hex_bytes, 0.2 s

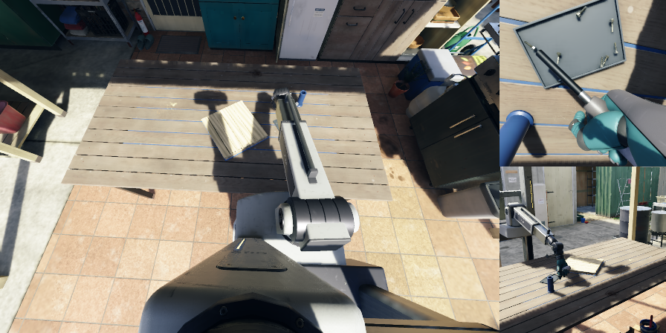R 217 828 767, 44 38 81, -39 90 -20, 0, tips 35 65 102, 18 32 74, 5 29 74, -9 26 68, -19 27 69. Base. Camera 884, 0 93 36, 100 0 0

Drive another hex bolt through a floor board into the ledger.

7F38B281581E7AA79EFFF8008008008008008008008008008078007F4800800800800800800
